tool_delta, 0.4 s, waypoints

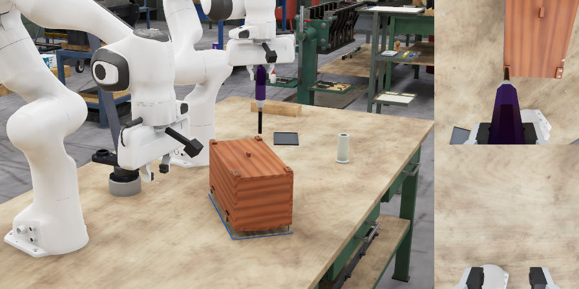R -128 458 1205, 0 100 0, -52 0 -86, 43. L 123 386 1794, 2 100 -5, -97 0 -26, 28. Camera 757, 0 32 95, 100 1 0

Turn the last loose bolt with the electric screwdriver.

R500500500500501498500 L500500496500500500472
